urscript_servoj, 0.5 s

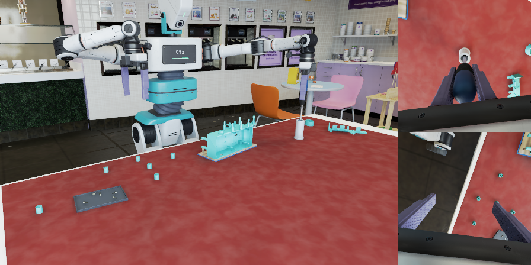R joints 119 77 -97 125 -73 103 -51, 332 -330 259, 0 -1 -100, 98 18 0, 128. L joints 98 35 -95 38 -86 95 -147, 614 406 212, 0 0 -100, -50 86 0, 35. Torso joints 340. Base. Camera 1460 -788 462, -79 54 -30, 57 82 -1
servoj([2.0710, 1.3473, -1.7001, 2.1868, -1.2693, 1.8021, -0.8817]) # right
rq_move(0) # right
servoj([1.7155, 0.6036, -1.6524, 0.6568, -1.5013, 1.6634, -2.5649]) # left
rq_move(186) # left
set_torso([0.340])
set_base([0.000, 0.000, 0.0000])

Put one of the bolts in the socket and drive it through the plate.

servoj([2.0686, 1.3493, -1.7017, 2.1902, -1.2722, 1.7988, -0.8812]) # right
servoj([1.8802, 0.6162, -1.6819, 0.7051, -1.4614, 1.8047, -2.5221]) # left
rq_move(205) # left
set_torso([0.342])
